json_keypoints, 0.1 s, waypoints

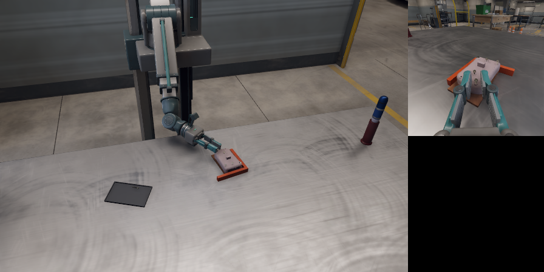R 623 106 54, 76 64 -12, 65 -76 7, 16. Base. Camera 1572 -205 888, -76 21 -62, 26 97 1
{"arm": {"points": [532.0, 29.2, 68.5, 611.8, 119.3, 52.7, 635.0, 91.8, 55.1]}, "base": [0.0, 0.0, 0.000]}

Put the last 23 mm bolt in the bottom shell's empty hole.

{"arm": {"points": [530.7, 27.2, 76.4, 610.2, 117.6, 61.0, 633.6, 90.1, 62.9]}, "base": [0.0, -0.4, 0.000]}
